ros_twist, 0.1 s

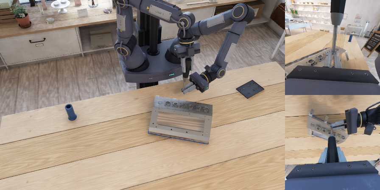R 440 20 325, 37 1 -93, -4 100 0, 28. L 430 29 159, 25 -95 -18, -97 -26 0, 7. Base. Camera 1204 -411 1092, -64 17 -75, 27 96 -1

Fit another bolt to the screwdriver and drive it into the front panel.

right_twist: {linear: {x: 0.000, y: 0.000, z: 0.000}, angular: {x: 0.00, y: 0.00, z: 0.00}}
right_gripper: {position: 0.000}
left_twist: {linear: {x: 0.000, y: 0.000, z: 0.000}, angular: {x: 0.00, y: 0.00, z: 0.00}}
left_gripper: {position: 0.009}
cmd_vel: {linear: {x: 0.000, y: 0.000}, angular: {z: 0.00}}
